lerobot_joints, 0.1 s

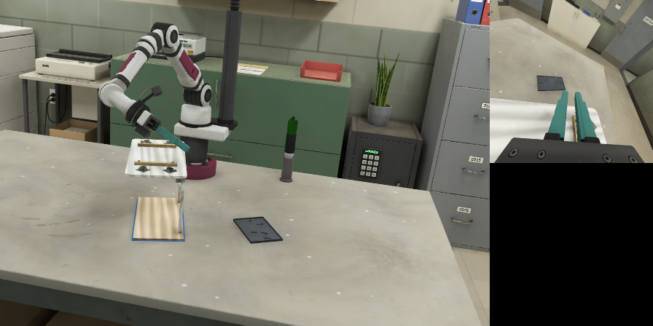R joints 15 41 86 30 99 -2, 453 95 236, 3 88 -48, 92 15 35, 13. Camera 1778 473 669, -94 -15 -32, -19 98 9
{"j1.pos": 15.0, "j2.pos": 40.8, "j3.pos": 86.4, "j4.pos": 30.0, "j5.pos": 98.8, "j6.pos": -2.2, "grip.pos": 16}

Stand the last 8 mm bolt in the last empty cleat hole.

{"j1.pos": 12.7, "j2.pos": 39.5, "j3.pos": 87.4, "j4.pos": 28.0, "j5.pos": 97.2, "j6.pos": -8.3, "grip.pos": 16}
